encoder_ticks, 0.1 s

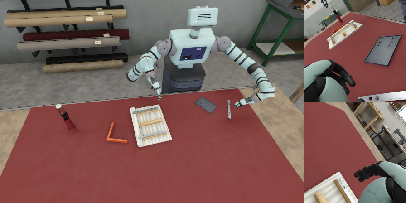R joints 38 56 19 120 119 -136 63, 472 -341 241, 0 0 -100, 94 34 0, 81, tips 12 -11 103, 20 88 105, 6 90 105. L joints 57 55 -30 79 138 -106 -20, 532 241 91, -20 -6 -98, -12 99 -4, 15, tips 14 -20 91, 14 -59 91, 5 -36 62. Torso joints 175. Base. Camera 1188 -474 981, -66 10 -75, 14 99 1
2484,2690,2261,3416,3407,506,2759,81,12,-11,103,20,88,105,6,90,105,2693,2677,1703,2942,3620,848,1819,15,14,-20,91,14,-59,91,5,-36,62,175,0,0,2048

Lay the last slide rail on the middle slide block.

2483,2690,2261,3416,3408,506,2759,81,13,-10,103,20,89,104,6,90,105,2745,2640,1666,2888,3667,765,1782,16,14,-19,91,14,-59,91,5,-37,62,175,0,0,2048
